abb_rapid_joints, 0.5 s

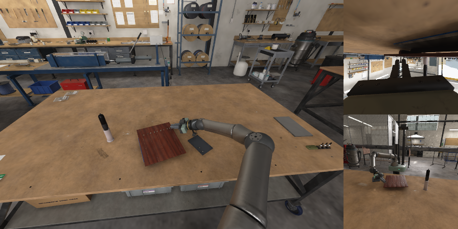R joints 44 76 60 81 18 32 71, 729 70 818, 41 82 -38, -91 41 -10, 6. Torso joints 429. Base. Camera 19 142 1456, 80 -7 -60, -9 -100 0
MoveAbsJ [44.4,76.4,60.4,80.9,18.4,32.5,70.6], vmax, fine, tool0;
g_MoveTo 6.0;
Set_torso [429.1];
Set_base [0.0,0.0,0.0];

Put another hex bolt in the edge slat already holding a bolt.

MoveAbsJ [44.3,77.0,60.2,80.8,18.3,32.4,70.2], vmax, fine, tool0;
g_MoveTo 0.3;
